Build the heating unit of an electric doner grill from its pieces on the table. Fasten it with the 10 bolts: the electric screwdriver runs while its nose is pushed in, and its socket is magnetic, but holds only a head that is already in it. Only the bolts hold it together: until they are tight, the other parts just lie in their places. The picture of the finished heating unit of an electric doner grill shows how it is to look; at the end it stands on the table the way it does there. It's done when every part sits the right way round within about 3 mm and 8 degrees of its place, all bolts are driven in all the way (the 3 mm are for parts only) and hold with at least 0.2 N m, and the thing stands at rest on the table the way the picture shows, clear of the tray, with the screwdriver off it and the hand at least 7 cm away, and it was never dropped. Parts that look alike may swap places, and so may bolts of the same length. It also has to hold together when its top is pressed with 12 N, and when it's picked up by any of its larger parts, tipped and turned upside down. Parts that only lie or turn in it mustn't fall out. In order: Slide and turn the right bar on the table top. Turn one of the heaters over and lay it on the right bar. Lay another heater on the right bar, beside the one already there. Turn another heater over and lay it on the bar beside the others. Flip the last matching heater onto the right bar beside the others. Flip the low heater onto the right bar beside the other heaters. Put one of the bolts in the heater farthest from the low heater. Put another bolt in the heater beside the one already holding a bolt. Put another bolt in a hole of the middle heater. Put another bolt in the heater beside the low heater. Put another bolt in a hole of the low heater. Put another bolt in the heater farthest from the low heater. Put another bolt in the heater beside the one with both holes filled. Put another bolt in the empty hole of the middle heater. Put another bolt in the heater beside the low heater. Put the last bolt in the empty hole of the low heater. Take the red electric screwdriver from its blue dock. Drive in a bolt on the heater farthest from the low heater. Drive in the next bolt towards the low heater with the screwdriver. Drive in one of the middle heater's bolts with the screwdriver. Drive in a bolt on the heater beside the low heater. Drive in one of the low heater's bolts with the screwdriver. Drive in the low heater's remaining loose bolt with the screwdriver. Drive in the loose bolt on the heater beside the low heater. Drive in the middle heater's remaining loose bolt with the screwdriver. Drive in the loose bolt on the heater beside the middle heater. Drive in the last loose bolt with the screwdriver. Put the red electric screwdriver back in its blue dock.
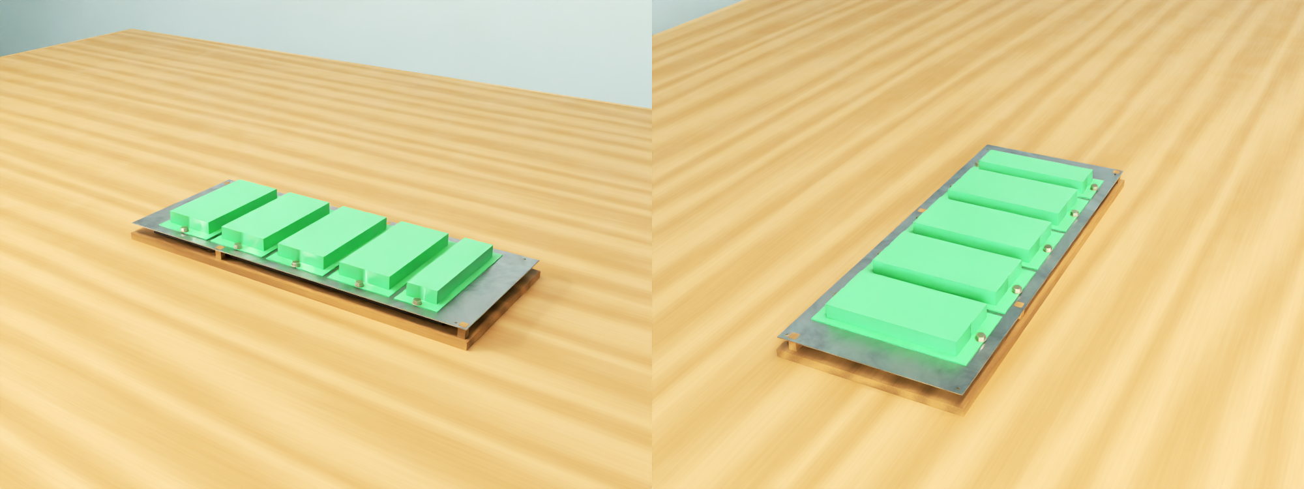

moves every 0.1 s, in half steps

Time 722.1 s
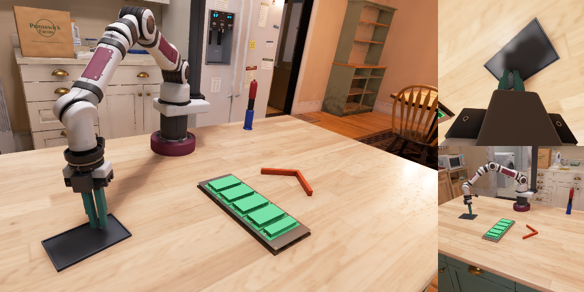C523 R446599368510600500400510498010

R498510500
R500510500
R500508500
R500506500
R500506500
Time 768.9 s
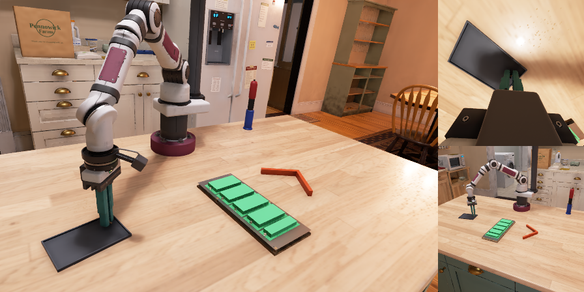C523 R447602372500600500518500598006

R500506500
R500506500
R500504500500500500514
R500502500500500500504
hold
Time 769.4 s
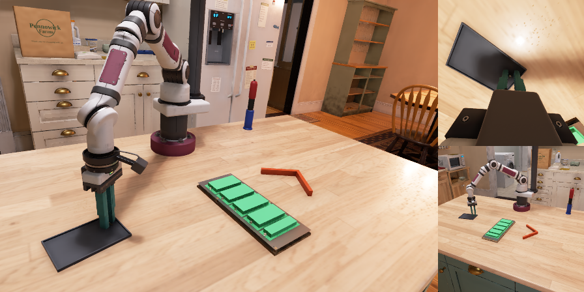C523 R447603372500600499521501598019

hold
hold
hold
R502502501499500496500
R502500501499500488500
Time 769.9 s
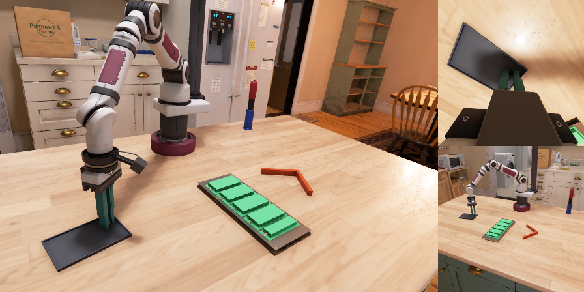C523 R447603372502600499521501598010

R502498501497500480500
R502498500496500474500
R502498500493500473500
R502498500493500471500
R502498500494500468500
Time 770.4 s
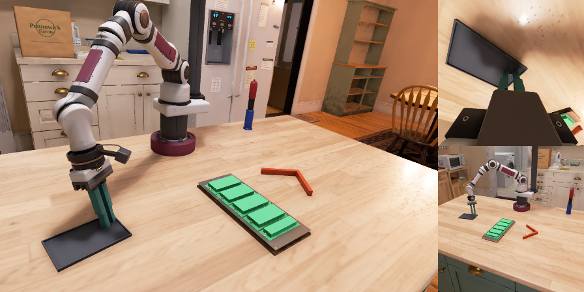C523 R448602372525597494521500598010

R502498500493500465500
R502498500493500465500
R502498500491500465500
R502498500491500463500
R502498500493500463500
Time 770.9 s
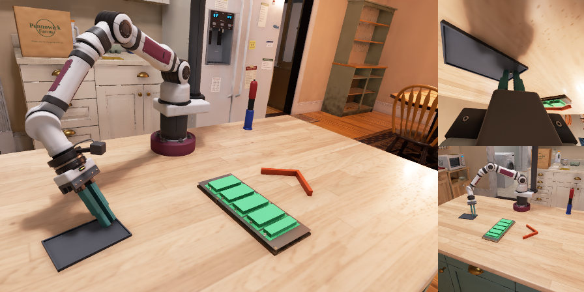C523 R449601372554583488521500598010

R502498500493500463500
R502498500491500465500
R502498500491500465500
R502498500494500467500
R502498500494500467500
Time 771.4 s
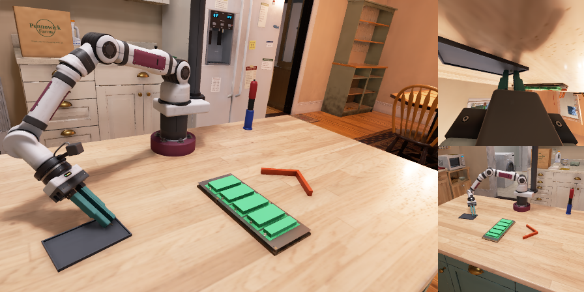C523 R449600372577562484520500598010

R502498500492500469500
R500500500493500471500
R502500500496502474500
R500500500497502478500
R500500500
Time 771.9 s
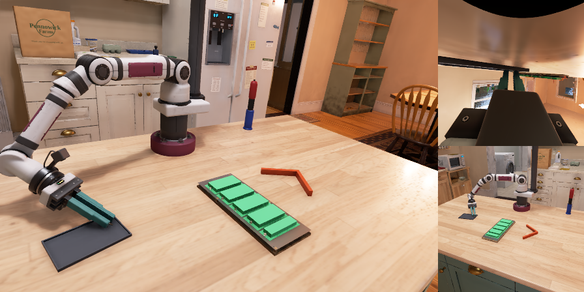C523 R449600372589542481521499598010

hold
hold
hold
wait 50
R498500500500498498500
R496502501498496499500
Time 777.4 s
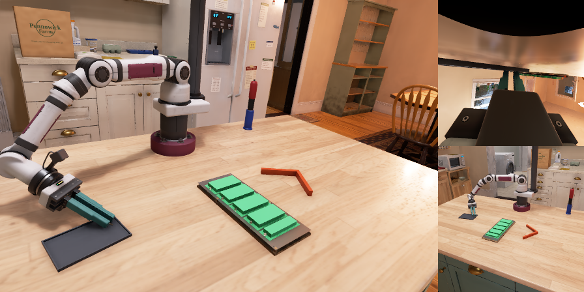C523 R449600372589541482520500598010

R498504500498496500500
R500506500500498500490
R502504500
hold
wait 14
R504498501500498502500
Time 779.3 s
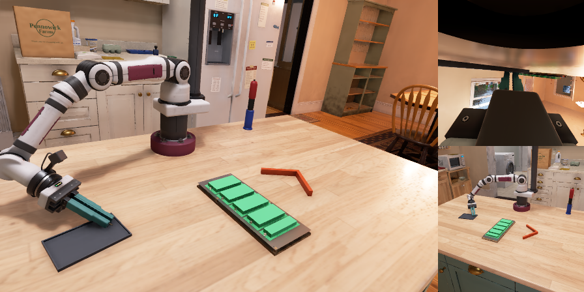C523 R449600372590541483519500598006

R511478503503496503500
R526460506506490507500
R556468511516476517500
R586484514523464525500
R603494516524460531500
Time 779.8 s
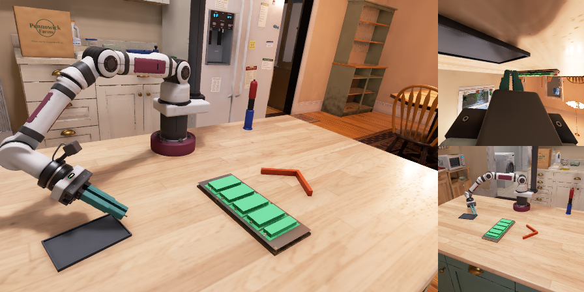C523 R460595374586552500505492600006

R605496517521462536500
R606496519515464537500
R605494517511466538500
R605494515507468537500
R602496512503472538500
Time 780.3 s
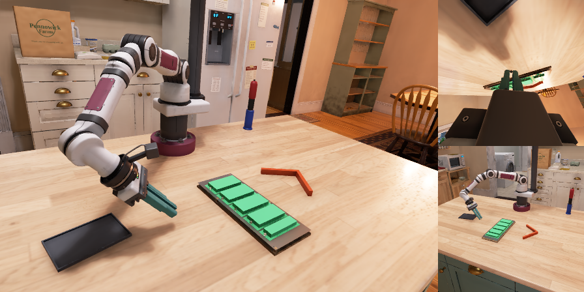C523 R487594379558575532479475595006

R600494513499474537500
R600492513495474536500
R599490511490476535500
R599492509486478534500
R601494510481478531500
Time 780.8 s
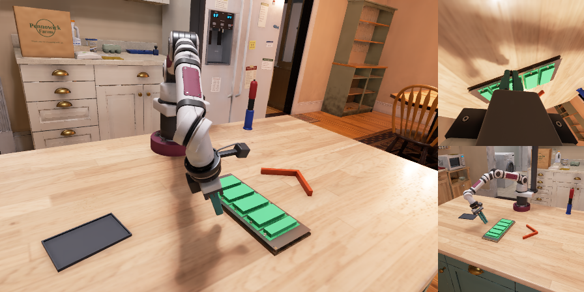C523 R512592382522590537468471590006

R606494511477478530500
R606494511474480527500
R604494512471482524500
R604496512467480518500
R603496510466480514500
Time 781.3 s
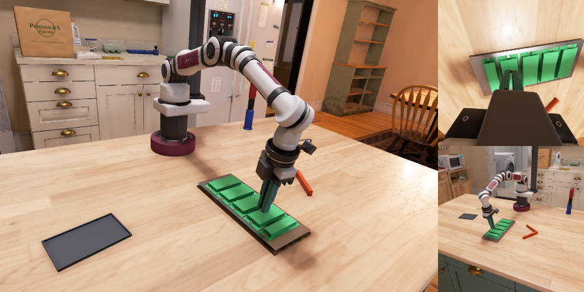C523 R539591385493599515457484589006

R605494507466482511500
R594494506467486508500
R563510505478490503500
R530520503487494499500
R509518502
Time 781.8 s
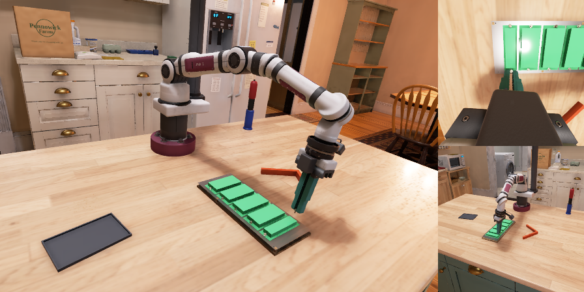C523 R558592386486599491447500585006

hold
R500500500
hold
hold
hold
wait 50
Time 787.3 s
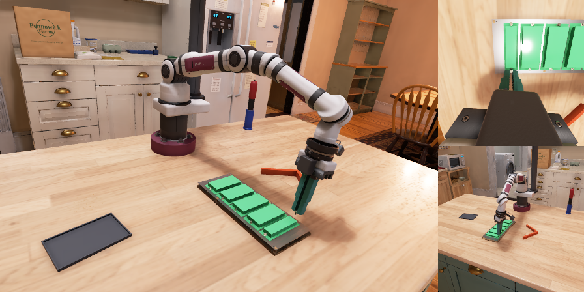C523 R558593386487599490447501585006

R500504500
R500510502
R500514502
R502514500
R502514500
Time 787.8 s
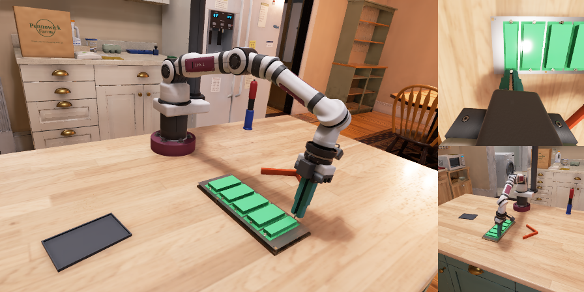C523 R559596387487599490447501585006

R500512500
R500508500
R500506500
hold
hold
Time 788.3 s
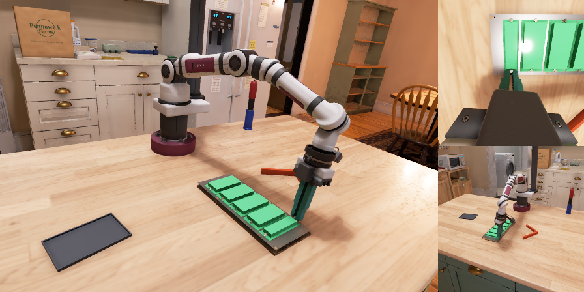C523 R559597387487599490447501585006

R500500500
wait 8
R500502500
hold
R500504500
R500504500
R500504500
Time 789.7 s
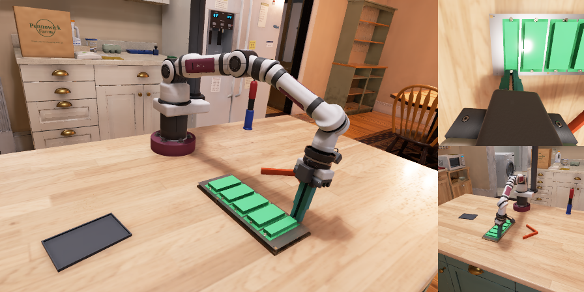C523 R559598387487599490447501585006

R500504500
R500504500
R500504500
R500504500
hold
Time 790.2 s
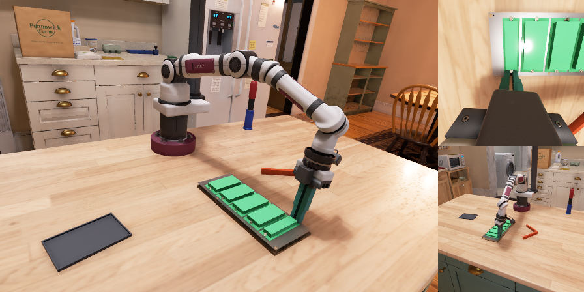C523 R559599387487599490447501585006

hold
R500502500500500500514
R500502500500500500505
hold
hold
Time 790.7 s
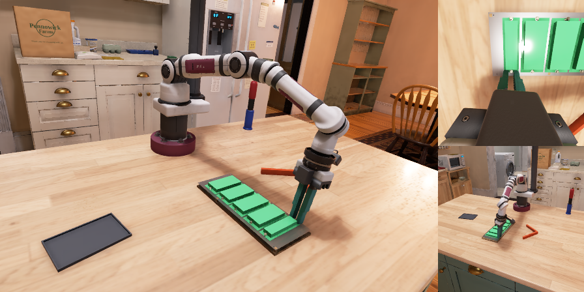C523 R559599387487599490447501585011

hold
hold
hold
hold
hold
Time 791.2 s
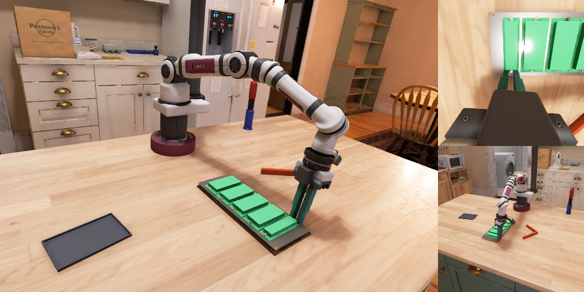C523 R559599387487599490447501585011

hold
hold
hold
hold
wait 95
R500490502
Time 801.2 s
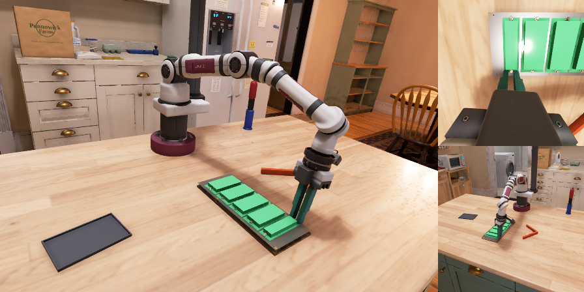C523 R559599387487599490447501585011

R501470504
R511456526500494500500
R524456564500486502500
R533462591501480504500
R533468601499478504500
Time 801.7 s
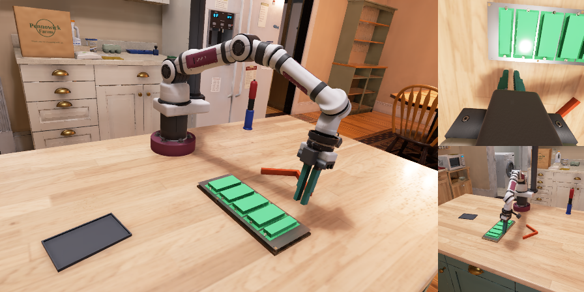C523 R563590398487598489440501580011

R529472602499478504540
R525470603501478504540
R522468606501478504540
R520468608501480504540
R517468609499480504532
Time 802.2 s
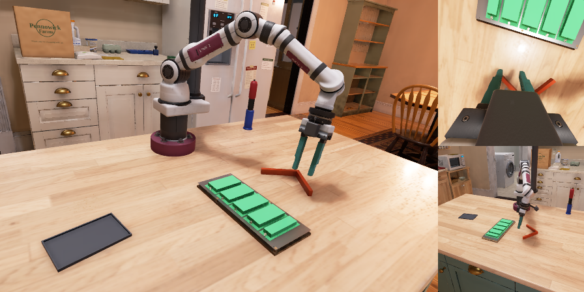C523 R569582424487598484426501567044

R513464610499478504500
R508462607501478504500
R505464606501480504500
R501466605501480504500
R499466603499478504500
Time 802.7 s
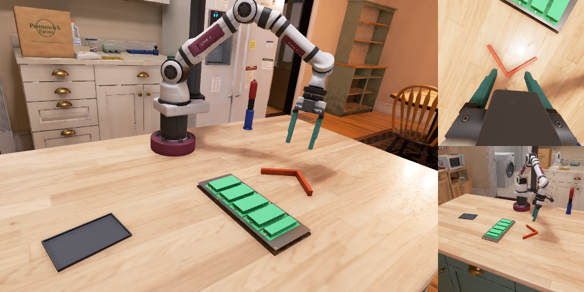C523 R571573451487597480414500552062

R498466601499478502500
R499466603499480502500
R497466606499480502500
R493466607499480504500
R489466606499480502500
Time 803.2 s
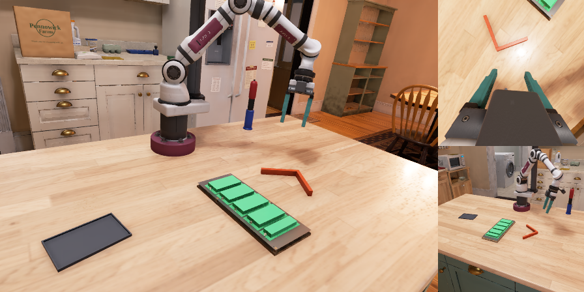C523 R571564478490596475406499535062

R487464606500480502500
R485464607500480502500
R485464605499478502500
R482464603499478502500
R480462602498480500500
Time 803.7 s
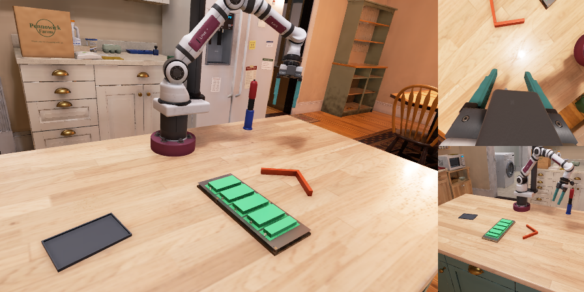C523 R567555505494595471401499516062

R478462602498480500500
R475466607498480500500
R473468610498478500500
R470468606498478500500
R466466603500478502500
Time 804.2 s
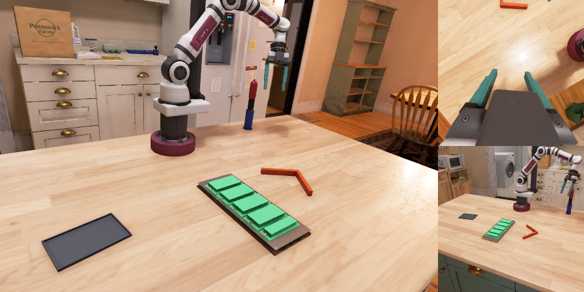C523 R560545531501594467400500497062

R462462604500480500500
R460460605500478500500
R459460603498478500500
R461472594498480500500
R463492583500482498500
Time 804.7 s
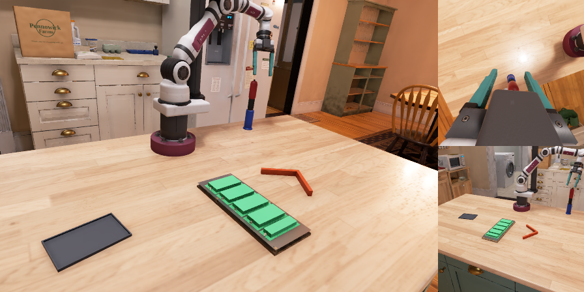C523 R550536557507594466402500479062

R472522561500486500500
R485552530
R496570509
R499572502502500500500
R499564502
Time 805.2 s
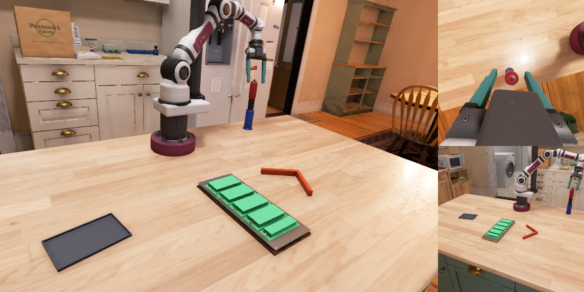C523 R546548565510594466404500473062

R499554502
R499538502
hold
R500504500
hold
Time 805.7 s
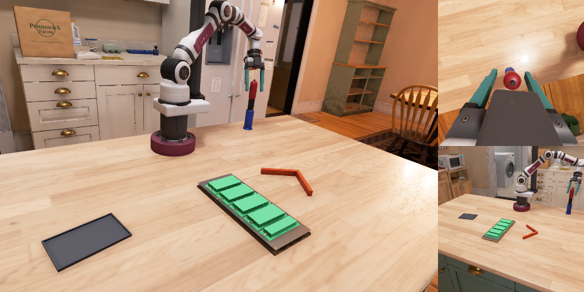C523 R546556565510594466404500473062

hold
hold
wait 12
R498500500500500500486
R497508503
R495518503
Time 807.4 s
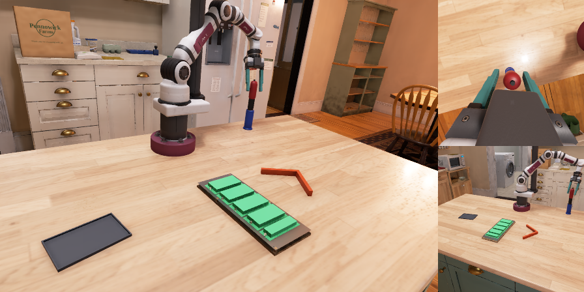C523 R546557565510594467404500473048

R495524503
R496524501
R498522500
R500518500
R500514500
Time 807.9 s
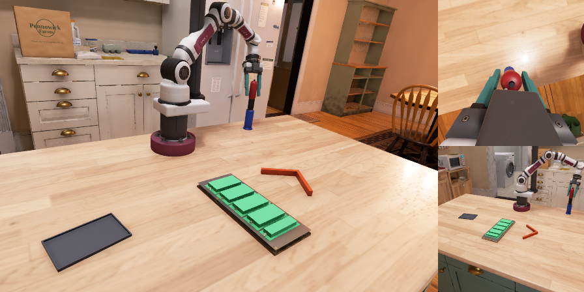C523 R545562566510594466404500473048

R500510500
R500506500
R500504500500500500460
R500502500500500500460
R500500500500500500460
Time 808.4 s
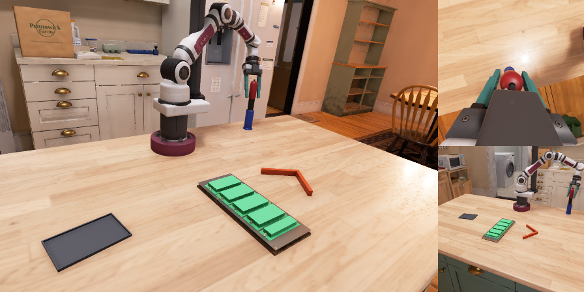C523 R545564566510594466404500473046

R500500500500500500460
R500500500500500500465
hold
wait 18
R500488500
R500468498
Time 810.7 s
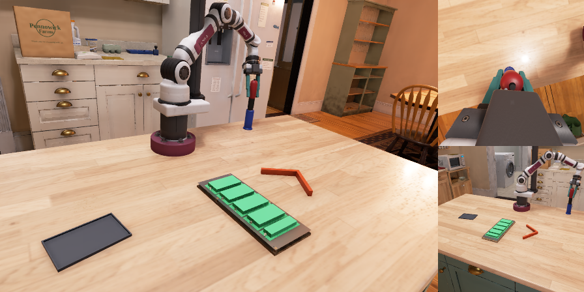C523 R545563566510594466404500473034

R500446500
R499432504
R497426505
R499422502
R507422494
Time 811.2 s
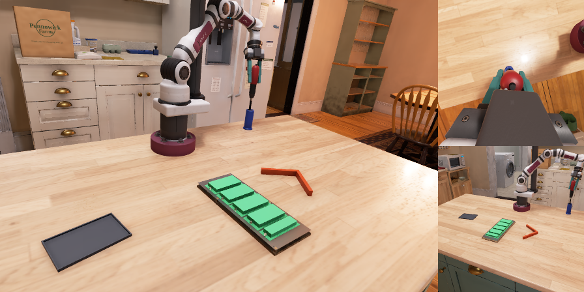C523 R545545566510594467404500472034

R519424483500498500500
R541446465500496500500
R566476449500496500500
R578500433500494500500
R580508423500492498500
